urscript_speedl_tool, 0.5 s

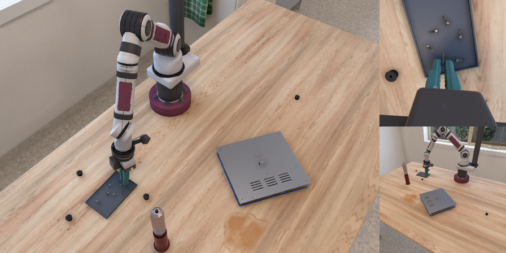R -206 959 554, -11 99 -8, -60 0 80, 6. Camera 986, 1 77 63, 100 -1 0

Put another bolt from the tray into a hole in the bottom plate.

speedl(in_tool([-0.157, -0.108, -0.063, 0.05, -0.57, 0.13]), a=5)
rq_move(254)
